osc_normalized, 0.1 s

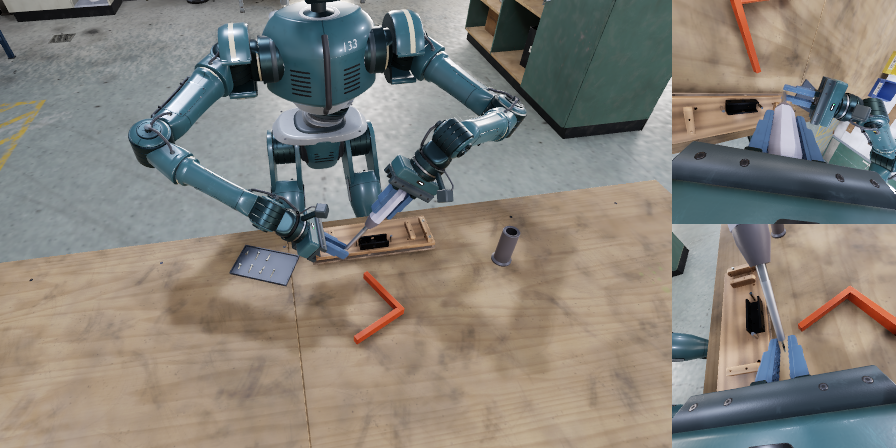R 480 -25 76, 0 73 -68, 100 0 0, 13. L 480 70 188, -1 -60 -80, -1 -80 60, 29. Base. Camera 1138 -128 819, -70 10 -70, 16 99 -2

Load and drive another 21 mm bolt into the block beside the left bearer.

[0.002, -0.001, 0.002, 0.000, 0.000, 0.000, 0.77, 0.000, 0.000, 0.000, 0.000, 0.000, 0.000, 0.99, 0.000, 0.000, 0.000]
